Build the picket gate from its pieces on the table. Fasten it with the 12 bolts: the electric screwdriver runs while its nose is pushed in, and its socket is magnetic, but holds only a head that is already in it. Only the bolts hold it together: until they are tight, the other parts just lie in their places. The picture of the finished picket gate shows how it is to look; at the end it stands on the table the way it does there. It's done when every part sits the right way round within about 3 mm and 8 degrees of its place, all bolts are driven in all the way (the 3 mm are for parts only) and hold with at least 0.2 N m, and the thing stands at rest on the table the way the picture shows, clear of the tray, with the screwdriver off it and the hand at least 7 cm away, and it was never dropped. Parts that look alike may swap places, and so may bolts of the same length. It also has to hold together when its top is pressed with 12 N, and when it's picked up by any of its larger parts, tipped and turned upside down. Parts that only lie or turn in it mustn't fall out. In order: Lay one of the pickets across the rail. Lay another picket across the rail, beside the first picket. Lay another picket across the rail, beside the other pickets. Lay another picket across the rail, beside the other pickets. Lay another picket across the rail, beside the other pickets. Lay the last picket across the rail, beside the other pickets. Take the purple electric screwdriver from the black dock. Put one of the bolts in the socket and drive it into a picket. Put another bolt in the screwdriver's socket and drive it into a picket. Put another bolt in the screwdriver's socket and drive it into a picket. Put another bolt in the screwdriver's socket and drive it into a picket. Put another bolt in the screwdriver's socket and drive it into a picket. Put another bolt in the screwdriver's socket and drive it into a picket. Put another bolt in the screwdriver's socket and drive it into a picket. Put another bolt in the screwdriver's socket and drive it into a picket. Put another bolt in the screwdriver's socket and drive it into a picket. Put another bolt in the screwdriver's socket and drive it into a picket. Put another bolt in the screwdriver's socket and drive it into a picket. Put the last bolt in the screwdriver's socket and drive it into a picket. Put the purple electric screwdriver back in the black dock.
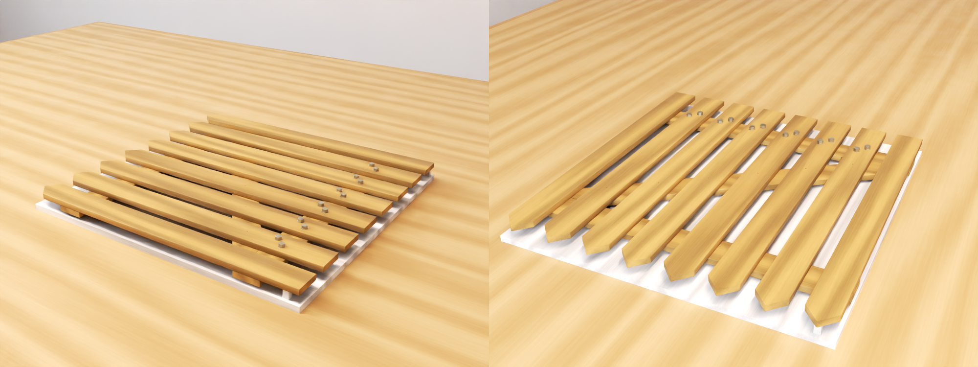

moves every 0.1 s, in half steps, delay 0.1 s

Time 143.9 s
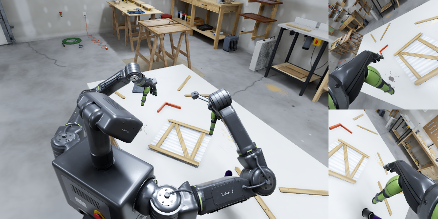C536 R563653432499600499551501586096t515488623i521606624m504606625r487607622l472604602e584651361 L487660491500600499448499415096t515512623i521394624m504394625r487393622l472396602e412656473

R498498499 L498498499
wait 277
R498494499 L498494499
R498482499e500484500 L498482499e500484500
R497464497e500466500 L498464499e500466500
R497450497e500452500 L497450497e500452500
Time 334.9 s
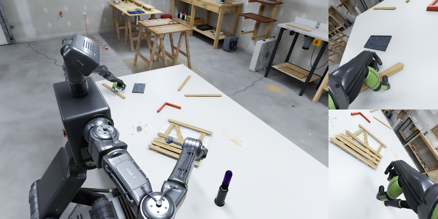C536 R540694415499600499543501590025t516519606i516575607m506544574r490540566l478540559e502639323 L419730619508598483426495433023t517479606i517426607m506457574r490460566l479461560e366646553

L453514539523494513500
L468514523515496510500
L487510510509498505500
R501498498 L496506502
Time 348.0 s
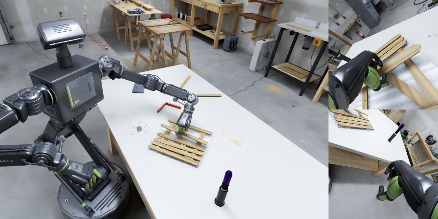C536 R430693382499600500600501507025t516519606i516575607m506544574r490540566l478540559e331639370 L532725496492599490543512589012t517472606i518434607m506455563r490457556l478458551e486674559

hold
hold
hold
hold
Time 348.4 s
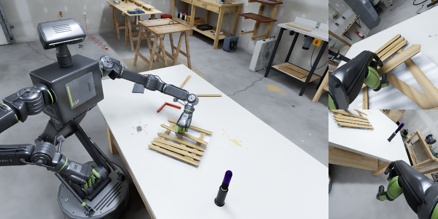C536 R429694382499600500600501507025t516519606i516575607m506544574r490540566l478540559e330639371 L532725496492599490543512589012t517472606i518434607m506455563r490457556l478458551e486674559

hold
hold
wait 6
L499498502
L499504504
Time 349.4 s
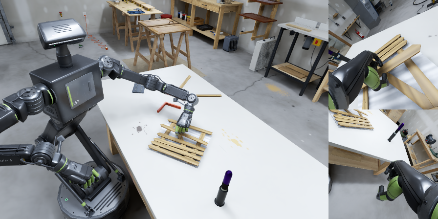C536 R429694382499600500600501507025t516519606i516575607m506544574r490540566l478540559e330639371 L532725496493599490543512589012t517472606i518434607m506455563r490457556l478458551e486674559

L498510506
L498514506
L501516506
L499514504
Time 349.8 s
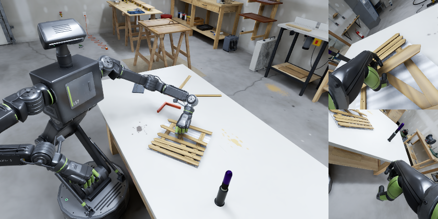C536 R429694382499600500600501507025t516519606i516575607m506544574r490540566l478540559e330639371 L532727497492599490543512589012t517472606i518434607m506455563r490457556l478458551e486675559

L499508502
L499502502
L499502502
hold
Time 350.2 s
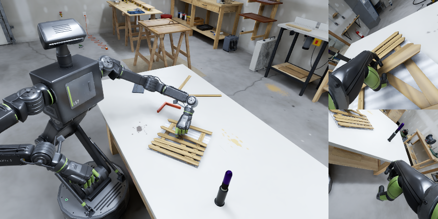C536 R429694382499600500600501507025t516519606i516575607m506544574r490540566l478540559e330639371 L532730497493599490543512589012t517472606i518434607m506455563r490457556l478458551e485676558

hold
L499500502
hold
hold
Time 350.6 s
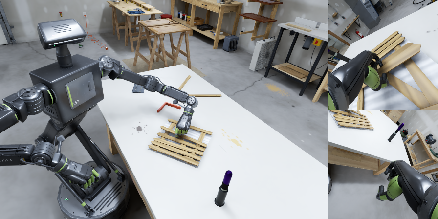C536 R429694382499600500600501507025t516519606i516575607m506544574r490540566l478540559e330639371 L532730497493599490543512589012t517472606i518434607m506455563r490457556l478458551e485676558

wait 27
L497498500500498497500
L497498500498496493500
L497502503496496492500
L496502505496496489500
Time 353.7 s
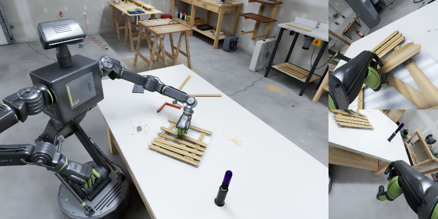C536 R429694382499600500600501507025t516519606i516575607m506544574r490540566l478540559e330639371 L532730497496599489542511590012t517472606i518434607m506455563r490457556l478458551e484676561

L496504502496496489500
L496504502496496489500
L496506502
L497506500
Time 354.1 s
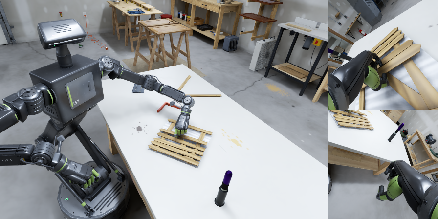C536 R429694382499600500600501507025t516519606i516575607m506544574r490540566l478540559e330639371 L532732497503599487541511591012t517472606i518434607m506455563r490457556l478458551e482678565

L500504500t500497499i500503499
L499502502t500500499i500501500
L499500502500498500500t500502500i500498500
hold
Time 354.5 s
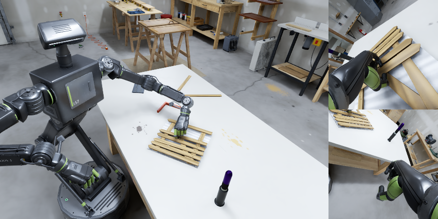C536 R429694382499600500600501507025t516519606i516575607m506544574r490540566l478540559e330639371 L532733497503599487540511591012t517472606i518434607m506455563r490457556l478458551e481678565

Li500499500m500500501
Lm500501505r500502504l500501501
Lt500503500i499498500m500501506r500501504l500502505
Lm500500506r500502507l500501504
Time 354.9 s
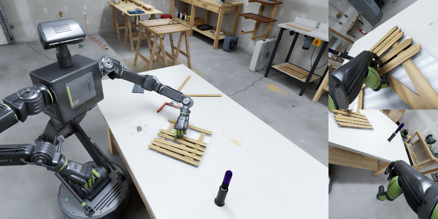C536 R429694382499600500600501507025t516519606i516575607m506544574r490540566l478540559e330639371 L532733497504599487540511591014t517474606i518433607m506456566r490458558l478459551e481678565

Lm500500506l501501506
Lm500501505r500501505
Lr500500502l501501504
Lr500500502l500500502
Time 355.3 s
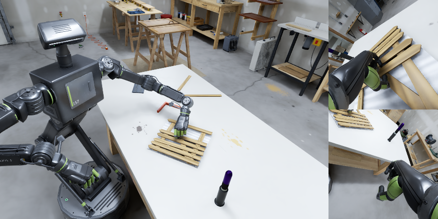C536 R429694382499600500600501507025t516519606i516575607m506544574r490540566l478540559e330639371 L532733497504599487540511591018t517476606i517431607m506457573r490460565l479461559e481678565

L499496502m500500501
L499492502
L499488502
L499484502
L499486502
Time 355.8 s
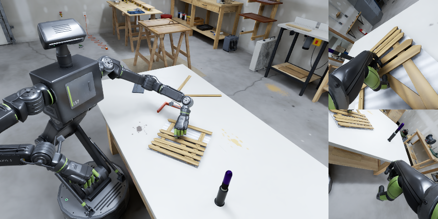C536 R429694382499600500600501507025t516519606i516575607m506544574r490540566l478540559e330639371 L532732497504599487540511591018t517476606i517431607m506457574r490460566l479461560e481678565

hold
hold
hold
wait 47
R502496501499502502500 L499492502
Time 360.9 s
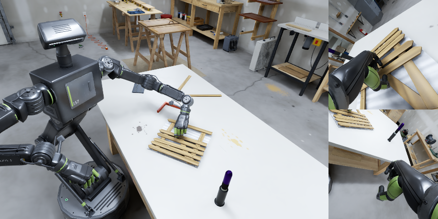C536 R429694382499600500600501507025t516519606i516575607m506544574r490540566l478540559e330639371 L532731497504599487540511591018t517476606i517431607m506457574r490460566l479461560e481677566

R510496500497508503500 L500484503t500501500i500498500
R521492499492516506500 L504478511500496500500t499503500i499496500
R535488498490524510500 L506478521501490498500
R547484497485528511500 L511484534501486498500i500498500
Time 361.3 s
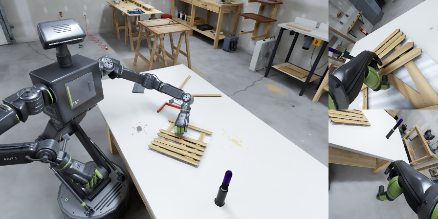C536 R433693382495600497600505498025t516519606i516575607m506544574r490540566l478540559e334640369 L532727499504599487538510592021t517478606i517428607m506457574r490460566l479461560e481676567

R552484496484532510500 L516492547501482498500
R555482496485534509500 L517496552501478498500
R556480494486536507500 L515498554503476497500
R556480494491536505500 L515498554503476497500
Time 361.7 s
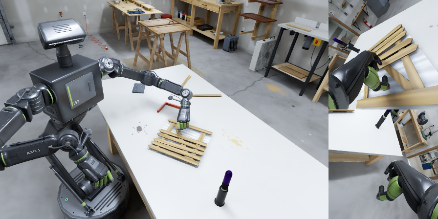C536 R444690380486598489596510473025t516519606i516575607m506544574r490540566l478540559e352641365 L536726509507599489524509597023t516479606i517427607m506457574r490460566l479461560e479674574

R556480492496536502500 L515500554503478497500
R553480492504536495500 L517498552503478497500e488478534
R549482491510534490500 L517498552504476498500
R540482492516530490500 L514496553504476498500
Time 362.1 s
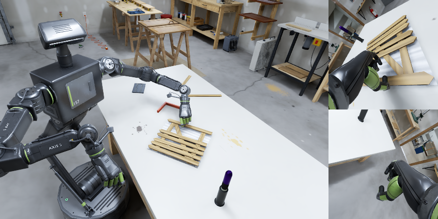C536 R458685379485599495584510446025t516519606i516575607m506544574r490540566l478540559e372641365 L540726522511599494505506600023t516479606i517427607m506457574r490460566l479461560e474669584

R532484493520526488500e519496502 L514498553501478498500
R525486492524524483500 L515498551501478498500
R520488491527524483500 L517498552503476497500
R514492493527522483500 L515498551503476497500
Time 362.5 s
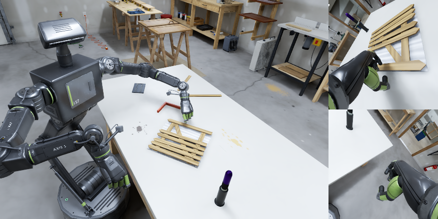C536 R465683378495599515573513433025t516519606i516575607m506544574r490540566l478540559e375642366 L544727533512599497488504599023t516479606i517427607m506457574r490460566l479461560e471665590

R511492493527522483500 L515498551503478497500
R507492495528520482500 L517498552504478498500
R505490497528518482500 L517498552504476498500
R503492497530518483500 L517496552503476497500
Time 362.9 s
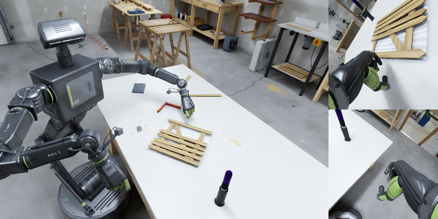C536 R467681378509594532566518427025t516519606i516575607m506544574r490540566l478540559e372643365 L548727543514599501473502596023t516479606i517427607m506457574r490460566l479461560e469663593

R501494496531518481500 L514498553503478497500
R500494497529516480500 L514500553504478498500
R497496497528514479500 L517500552504476498500
R496496499529514477500 L517500552503476497500
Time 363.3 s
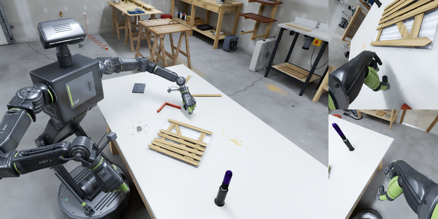C536 R469679378529581551559527424025t516519606i516575607m506544574r490540566l478540559e364647365 L552727556514599506455501589023t516479606i517427607m506457574r490460566l479461560e467658597

R494496498531514478500 L517502552503476497500
R493496499529512477500 L517500552503478497500
R490496500527512476500e456504503 L517502552504478498500
R489496501529510474500 L517502552504478498500
